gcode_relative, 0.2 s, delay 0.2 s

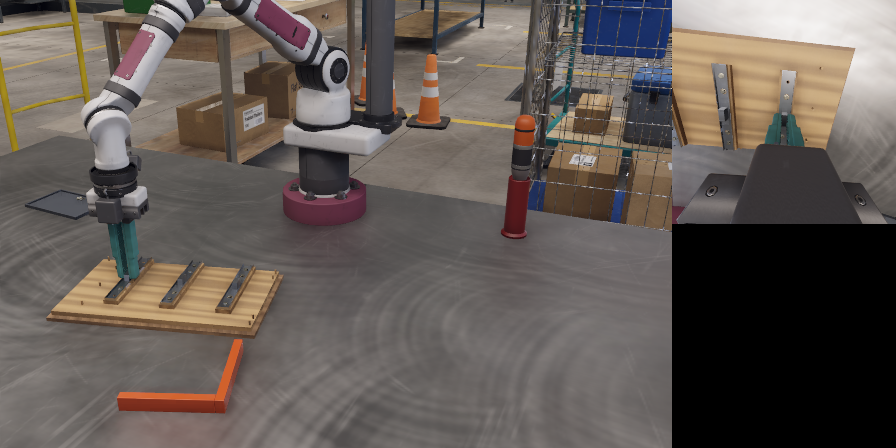R 432 -138 799, 0 0 -100, 28 -96 0, 7. Camera 1176 582 1318, -82 -39 -41, -42 91 -1

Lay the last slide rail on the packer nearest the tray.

G91 G1 X0.0 Y0.0 Z0.5 A0.0 B0.0 C0.0 S14.4
